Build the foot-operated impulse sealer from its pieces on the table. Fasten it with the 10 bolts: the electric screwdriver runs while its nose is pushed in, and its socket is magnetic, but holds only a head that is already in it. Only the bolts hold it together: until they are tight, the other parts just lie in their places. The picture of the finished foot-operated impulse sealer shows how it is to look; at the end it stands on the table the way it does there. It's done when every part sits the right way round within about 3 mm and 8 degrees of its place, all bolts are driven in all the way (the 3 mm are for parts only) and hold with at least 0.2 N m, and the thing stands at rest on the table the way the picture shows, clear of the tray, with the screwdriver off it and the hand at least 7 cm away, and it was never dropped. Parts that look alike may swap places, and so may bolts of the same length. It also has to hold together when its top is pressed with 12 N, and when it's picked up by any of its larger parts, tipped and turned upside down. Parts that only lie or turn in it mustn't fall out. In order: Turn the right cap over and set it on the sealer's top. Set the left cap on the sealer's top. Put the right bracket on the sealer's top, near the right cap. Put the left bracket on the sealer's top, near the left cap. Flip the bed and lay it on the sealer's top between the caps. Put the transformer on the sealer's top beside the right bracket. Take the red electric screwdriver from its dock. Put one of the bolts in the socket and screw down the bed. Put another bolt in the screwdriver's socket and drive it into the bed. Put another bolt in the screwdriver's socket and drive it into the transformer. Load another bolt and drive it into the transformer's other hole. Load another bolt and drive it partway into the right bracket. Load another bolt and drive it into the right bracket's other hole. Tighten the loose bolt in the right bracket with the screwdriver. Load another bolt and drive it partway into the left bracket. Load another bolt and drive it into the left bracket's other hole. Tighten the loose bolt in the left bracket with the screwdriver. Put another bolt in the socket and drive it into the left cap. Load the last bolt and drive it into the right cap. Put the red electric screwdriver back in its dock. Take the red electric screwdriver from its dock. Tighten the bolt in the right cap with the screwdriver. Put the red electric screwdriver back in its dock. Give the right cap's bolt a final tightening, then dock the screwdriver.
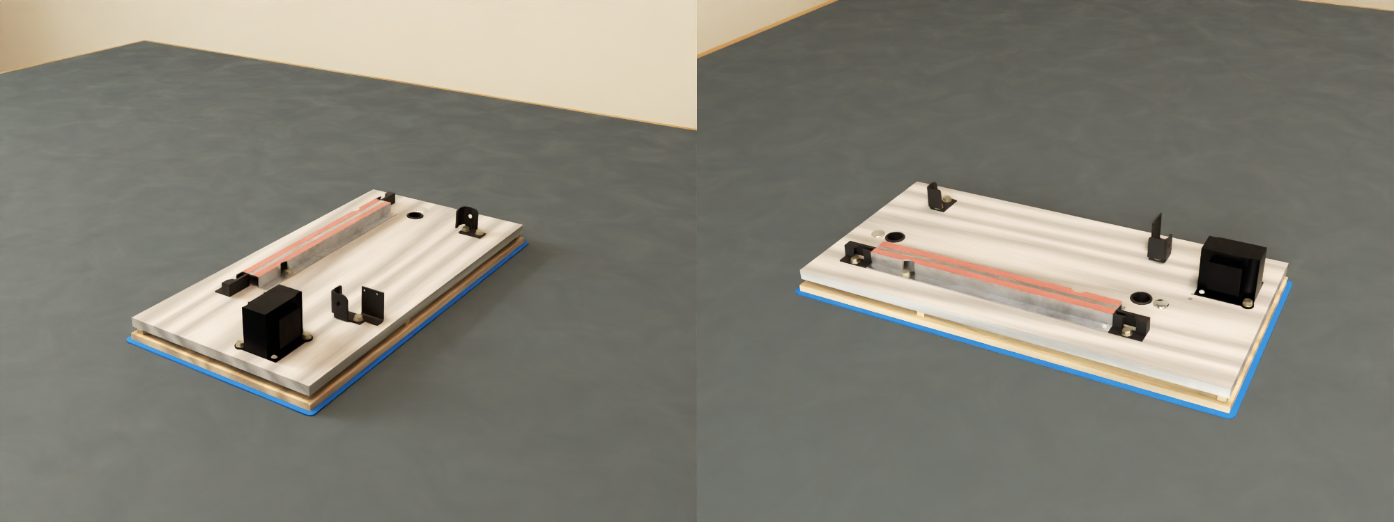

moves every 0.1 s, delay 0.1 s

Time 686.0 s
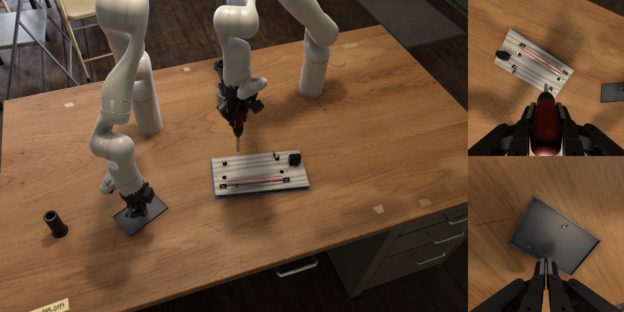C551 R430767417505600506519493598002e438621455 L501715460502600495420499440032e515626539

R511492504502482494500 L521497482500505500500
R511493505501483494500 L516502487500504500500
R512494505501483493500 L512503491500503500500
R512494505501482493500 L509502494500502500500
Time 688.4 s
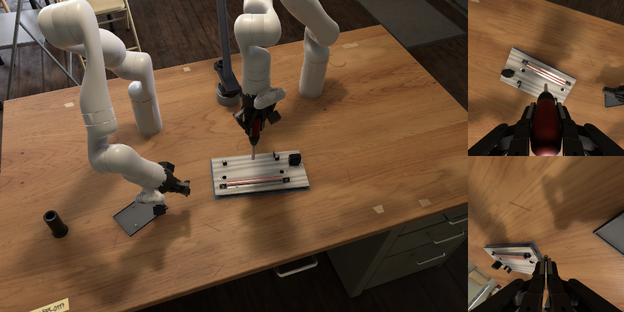C551 R462757428544586527411539521002e409625448 L511715452502600496415499447032e519626531

R512499505495486489500
R512498504494486489500
R513499505494486489500
R513499505494487489500
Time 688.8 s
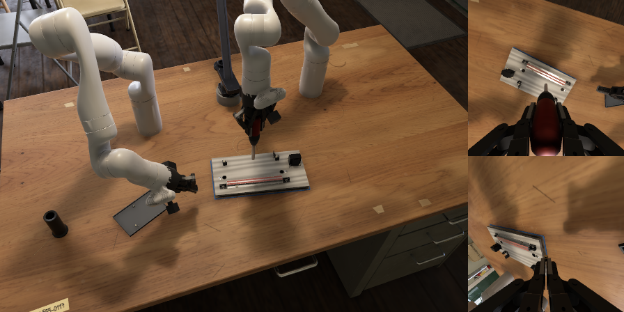C551 R468757430551581531416554498002e404629445 L511715452502600496415499447032e519626531

R514499505494487489500
R514499505493487489500
R513500505493487488500
R512500505493487488500
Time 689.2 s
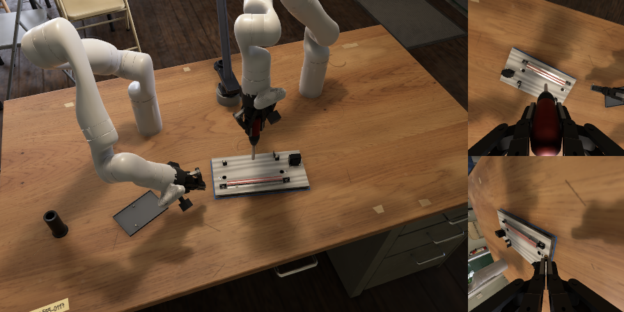C551 R474756432557575533428565476002e399633442 L511715452502600496415499447032e519626531

R512500505493487488500e483517490
R513499505492488488500
R513500507492488488500
R513500506492488488500
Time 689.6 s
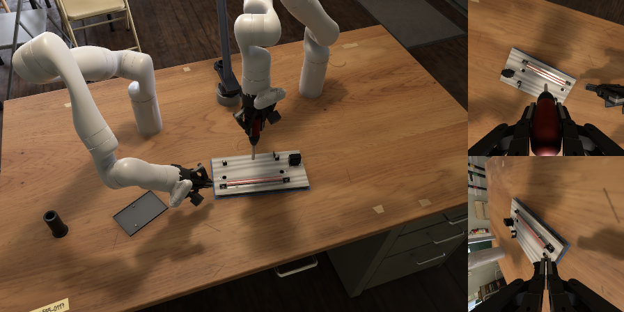C551 R480756434563569536447572456002e393640437 L511715452502600496415499447032e519626531

R513500506492489488500
R513499506492489487500
R513499507492489487500
R514500505491490487500
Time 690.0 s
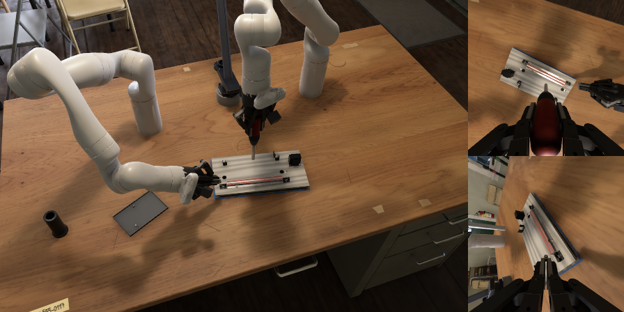C551 R486756436568562540469573439002e387648433 L511715452502600496415499447032e519626531

R514500505491490487500
R513499506491490487500
R513499505491491487500
R514500506491491487500
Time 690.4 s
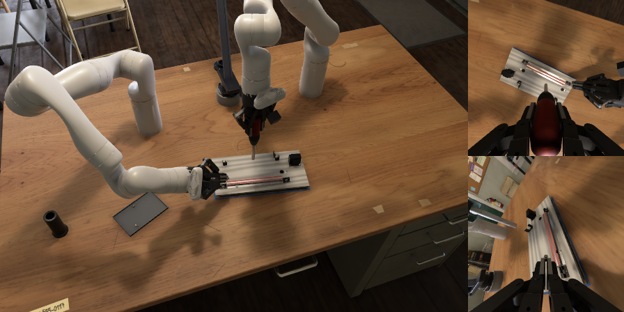C551 R492756438573554542493567426002e383657429 L511715452502600496415499447032e519626531

R514500506490491487500
R514500506490491487500
R513500506490492487500
R513500506490492486500
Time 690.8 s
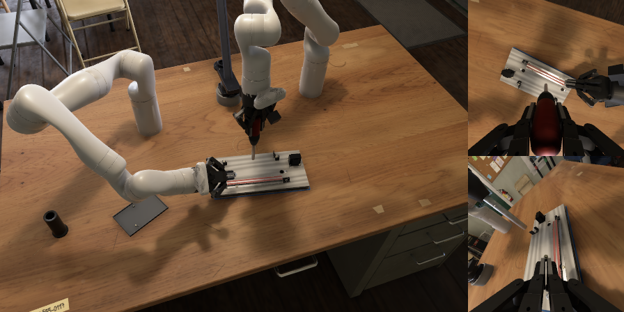C551 R498756441576547545515554417002e379668426 L511715452502600496415499447032e519626531

R513499506490493486500
R513500505490493487500
R513500506490493487500
R513500506489493486500
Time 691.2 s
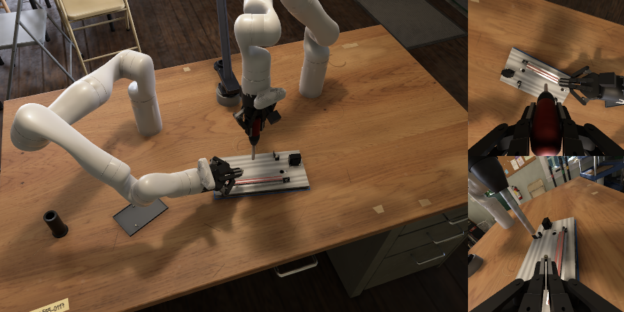C551 R504755443580538547534536413002e376680423 L511715452502600496415499447032e519626531

R513500506489494486500
R513500505489494486500
R512500505490495487500
R511500506491495488500
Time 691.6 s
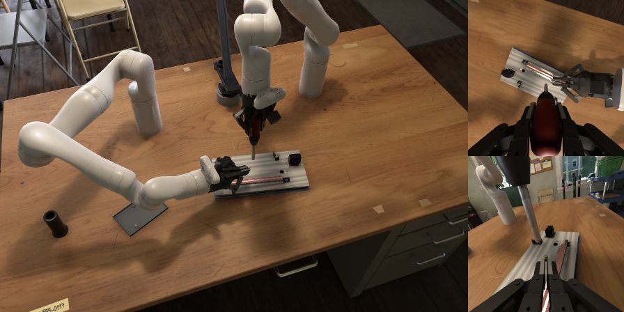C551 R510755446582530549548513413002e375694421 L511715452502600496415499447032e519626531

R509500505493496490500
R507500504495498493500
R504500502497499497500
hold
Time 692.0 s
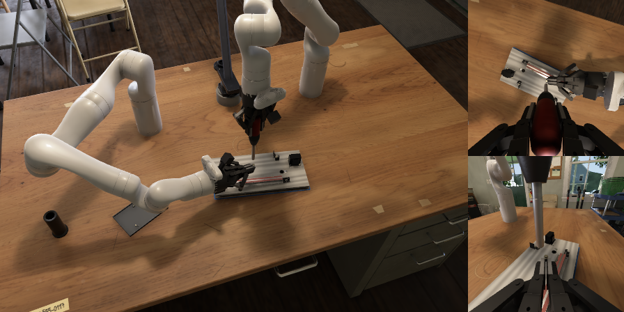C551 R513755447583524550552498415002e375704420 L511715452502600496415499447032e519626531

R500500500
R500500500500500500500
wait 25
L501501499
L502504498
L502507497
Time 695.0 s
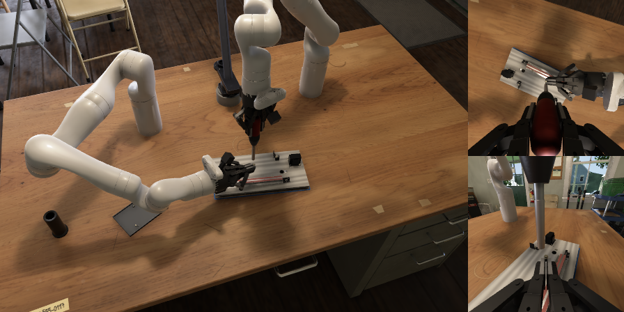C551 R514755448583525550553497415002e376704420 L511715451502600496415499447032e519626531

L502508496
L502506497
L501504498
L500502499
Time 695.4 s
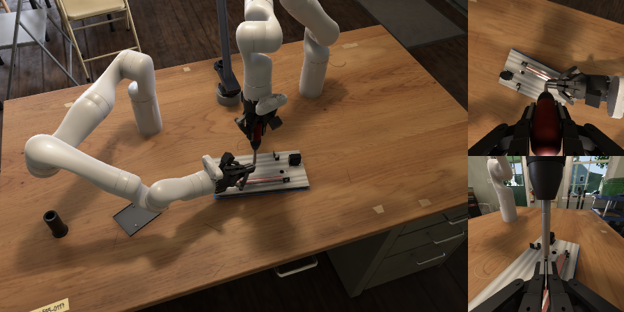C551 R514755448583525550553497415002e376704420 L512719450502600496415499447032e518627529

hold
L501500500
L501500501
L500499502
